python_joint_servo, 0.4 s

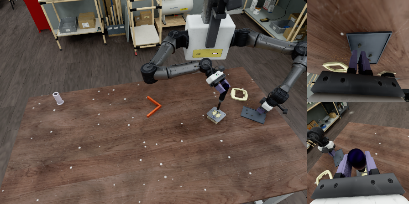R joints 84 33 -78 127 37 -63 -117, 500 10 1027, 69 58 -42, 64 -77 0, 37. L joints 102 54 -123 101 -70 66 84, 485 305 803, -17 -19 -97, 72 -69 0, 8. Torso joints 210. Base. Camera 1288 -386 1824, -66 -1 -75, 1 100 -2
right.servo_j([1.473, 0.578, -1.358, 2.219, 0.640, -1.099, -2.041])
right.gripper.move(0.037)
left.servo_j([1.785, 0.944, -2.153, 1.759, -1.230, 1.157, 1.461])
left.gripper.move(0.008)
torso.move(0.210)
base.move(0.000, 0.000, 0.000)

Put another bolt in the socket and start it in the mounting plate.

right.servo_j([1.474, 0.578, -1.357, 2.219, 0.640, -1.099, -2.041])
right.gripper.move(0.027)
left.servo_j([1.746, 0.933, -2.160, 1.759, -1.254, 1.113, 1.486])
left.gripper.move(0.009)
